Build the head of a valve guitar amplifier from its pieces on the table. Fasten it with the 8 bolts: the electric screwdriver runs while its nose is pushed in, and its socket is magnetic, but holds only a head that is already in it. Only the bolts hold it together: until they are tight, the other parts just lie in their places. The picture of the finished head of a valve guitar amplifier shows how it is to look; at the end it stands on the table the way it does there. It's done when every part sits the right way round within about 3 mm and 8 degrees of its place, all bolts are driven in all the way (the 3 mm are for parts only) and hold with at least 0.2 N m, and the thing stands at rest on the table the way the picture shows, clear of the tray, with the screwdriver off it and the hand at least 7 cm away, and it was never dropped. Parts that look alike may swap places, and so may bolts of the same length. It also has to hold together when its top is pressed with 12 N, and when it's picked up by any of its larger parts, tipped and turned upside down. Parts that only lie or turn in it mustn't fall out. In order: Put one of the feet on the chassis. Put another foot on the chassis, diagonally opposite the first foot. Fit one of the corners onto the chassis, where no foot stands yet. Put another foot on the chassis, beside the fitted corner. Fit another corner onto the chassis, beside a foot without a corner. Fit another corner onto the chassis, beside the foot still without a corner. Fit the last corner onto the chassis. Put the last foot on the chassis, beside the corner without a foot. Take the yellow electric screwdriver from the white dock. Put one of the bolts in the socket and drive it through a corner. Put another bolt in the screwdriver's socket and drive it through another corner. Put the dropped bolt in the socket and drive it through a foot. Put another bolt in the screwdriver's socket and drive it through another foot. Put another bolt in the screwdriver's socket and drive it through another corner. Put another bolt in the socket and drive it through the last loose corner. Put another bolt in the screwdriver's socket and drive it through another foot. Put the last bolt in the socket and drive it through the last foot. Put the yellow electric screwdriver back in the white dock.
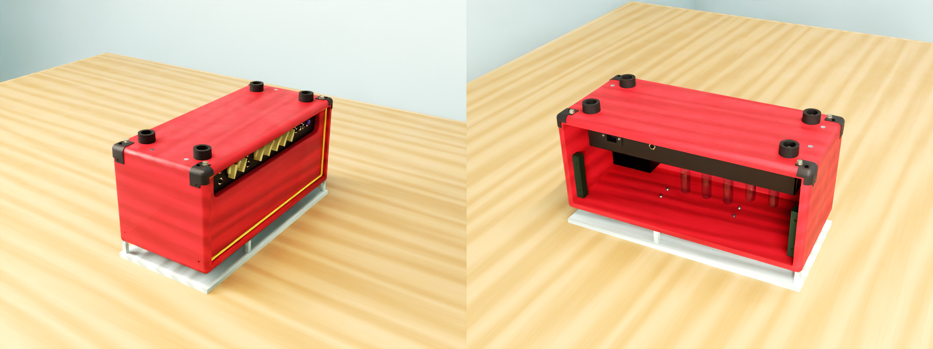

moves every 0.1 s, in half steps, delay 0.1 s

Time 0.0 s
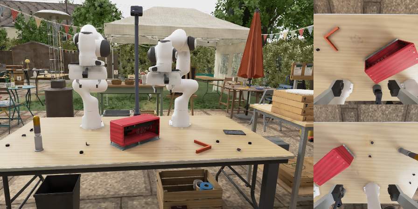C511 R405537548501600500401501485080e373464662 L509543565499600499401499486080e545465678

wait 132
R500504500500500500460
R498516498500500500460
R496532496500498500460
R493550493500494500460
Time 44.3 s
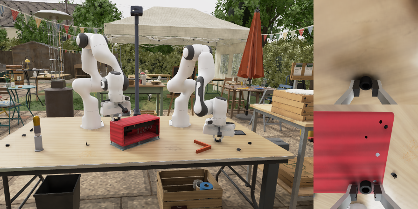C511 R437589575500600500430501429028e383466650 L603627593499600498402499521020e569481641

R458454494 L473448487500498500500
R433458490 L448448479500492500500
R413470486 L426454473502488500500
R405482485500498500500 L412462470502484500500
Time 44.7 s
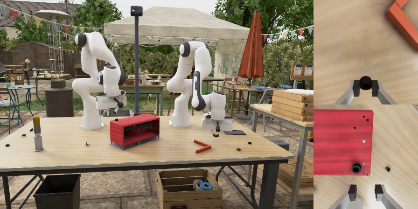C511 R429581574501600500430501429032e377465659 L597617590499600498402499518020e563475649

R403498487500496500500 L409470467500478500500
R405518487 L407474469500476500500
R413538488500498502500 L406476471500474500500
R429562489500498502500 L404474473500474500500
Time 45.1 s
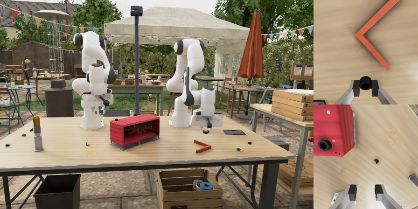C511 R408580571501600500432501427032e373464664 L578610584499600498400500502020e555472654

R447582491500498502500 L404474477502474502500
R462596496500498502500 L405472483500474502500
R472600499500498502500 L406470491500474502500
R480594500500498500500 L406468499500474502500
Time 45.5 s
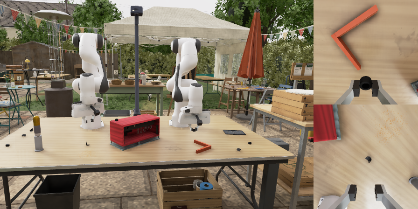C511 R396595569501600501433501426032e375465651 L557605579500600498402499481020e550470658

R488582499 L407466507500472500500
R496564498 L412464520500474500500
R498548498 L417460528500474502500
R500530496 L420458537502474502500
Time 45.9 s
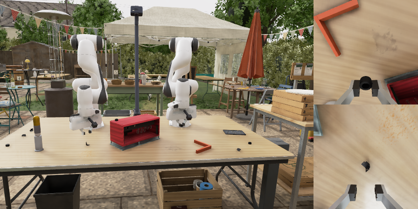C511 R393613569501600501434501425032e379470633 L538597580500600498408499461020e547467666

R500518498 L422456539502474502500
R502508498 L422456541502474502500
L422458543502474500500
L421460545500478500500
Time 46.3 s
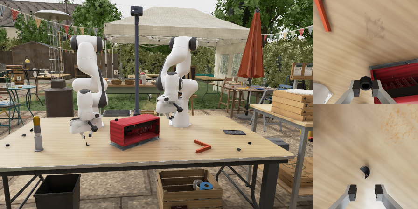C511 R393617568501600501434501425032e380472628 L520588589500600498418499443020e548465678

L420464543500482502500
L424472541502486502500
L434486536502492500500
L454506524
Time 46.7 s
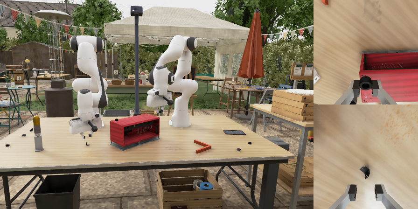C511 R393617568501600501434501425032e380472628 L504581598500600498427499432020e548464686

L471520513502500502500
L487522507
L496514502
L498510500500500500500
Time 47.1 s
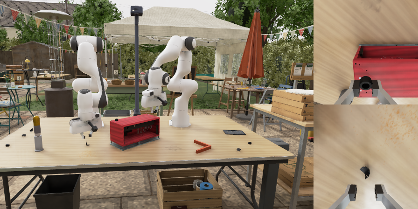C511 R393617568501600501434501425032e380472628 L496583602500600499428499430020e546464685

L498506500
hold
hold
hold
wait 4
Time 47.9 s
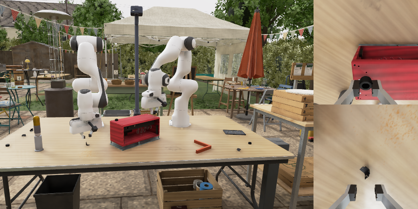C511 R393617568501600500434501425032e380472628 L496584602500600499428499430020e545465684

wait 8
L500506500
L498514500
L498520500
L498518498
L500514498
